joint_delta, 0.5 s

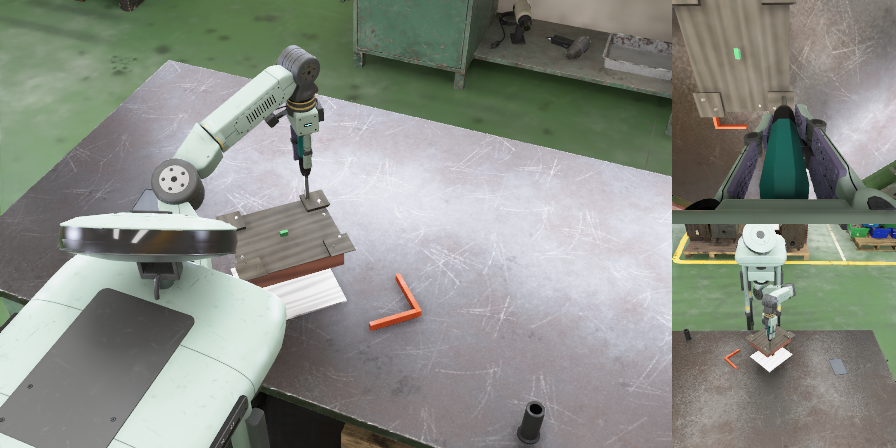R joints -44 117 81 65 68 108 -160, 796 67 328, 1 -1 -100, 73 68 1, 27. Torso joints 616. Base. Camera -470 -560 1448, 67 29 -69, 39 -92 -1

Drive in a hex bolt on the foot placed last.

R500497502502500499500474
